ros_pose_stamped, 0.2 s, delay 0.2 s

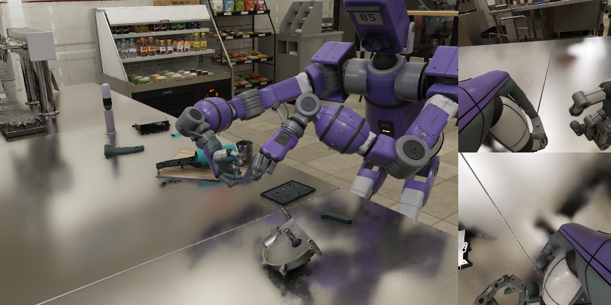R 595 -189 112, -21 98 -7, 7 -6 -100, 13, tips 17 27 107, 17 67 108, 6 43 75, -10 40 66. L 593 -141 117, 14 -39 -91, -97 -22 -5, 12, tips 15 -28 124, 15 -65 125, 6 -45 63, -10 -43 56. Base. Camera 1457 489 572, -72 -61 -34, -64 77 -2
right_pose: {position: {x: 0.5947, y: -0.1886, z: 0.1121}, orientation: {x: -0.726, y: -0.097, z: 0.051, w: 0.679}}
right_gripper: {position: 0.0130}
right_thumb: {thumb_x: 0.0170, thumb_y: 0.0271, thumb_z: 0.1066}
right_index: {index_x: 0.0172, index_y: 0.0670, index_z: 0.1078}
right_middle: {middle_x: 0.0060, middle_y: 0.0431, middle_z: 0.0745}
right_ring: {ring_x: -0.0100, ring_y: 0.0401, ring_z: 0.0664}
left_pose: {position: {x: 0.5928, y: -0.1406, z: 0.1173}, orientation: {x: 0.761, y: -0.613, z: 0.182, w: 0.113}}
left_gripper: {position: 0.0117}
left_thumb: {thumb_x: 0.0153, thumb_y: -0.0285, thumb_z: 0.1242}
left_index: {index_x: 0.0153, index_y: -0.0654, index_z: 0.1254}
left_middle: {middle_x: 0.0064, middle_y: -0.0450, middle_z: 0.0627}
left_ring: {ring_x: -0.0100, ring_y: -0.0428, ring_z: 0.0557}
base: {forward: 0.0000, left: 0.0000, turn_left: 0.000}

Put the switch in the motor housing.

right_pose: {position: {x: 0.5915, y: -0.1721, z: 0.1106}, orientation: {x: -0.727, y: -0.091, z: 0.051, w: 0.678}}
right_gripper: {position: 0.0132}
right_thumb: {thumb_x: 0.0170, thumb_y: 0.0269, thumb_z: 0.1067}
right_index: {index_x: 0.0168, index_y: 0.0670, index_z: 0.1078}
right_middle: {middle_x: 0.0060, middle_y: 0.0431, middle_z: 0.0747}
right_ring: {ring_x: -0.0100, ring_y: 0.0400, ring_z: 0.0667}
left_pose: {position: {x: 0.5928, y: -0.1406, z: 0.1174}, orientation: {x: 0.761, y: -0.613, z: 0.182, w: 0.113}}
left_gripper: {position: 0.0000}
left_thumb: {thumb_x: 0.0168, thumb_y: -0.0425, thumb_z: 0.1202}
left_index: {index_x: 0.0171, index_y: -0.0517, index_z: 0.1215}
left_middle: {middle_x: 0.0064, middle_y: -0.0450, middle_z: 0.0626}
left_ring: {ring_x: -0.0100, ring_y: -0.0428, ring_z: 0.0556}
base: {forward: 0.0000, left: -0.0001, turn_left: 0.000}
